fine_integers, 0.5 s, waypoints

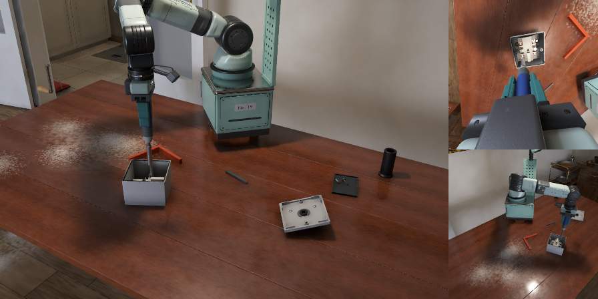R 350 351 269, -1 0 -100, -25 -97 0, 29. Camera 419 1519 820, -21 -85 -49, -97 24 1
34955,35103,26921,31160,-3976,-114,2949

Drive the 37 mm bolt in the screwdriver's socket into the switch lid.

36395,35150,25584,31074,-4494,-80,38
